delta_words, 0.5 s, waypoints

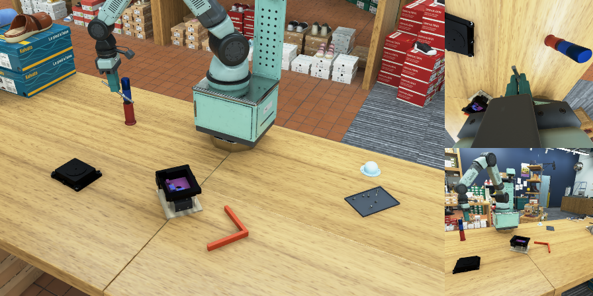R -388 736 1456, 7 100 -1, 12 0 99, 7. Camera 973, 0 57 82, 100 0 0

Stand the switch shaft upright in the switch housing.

R right 67 up 1 near 194 ccw 11 tipleft 22 close 7
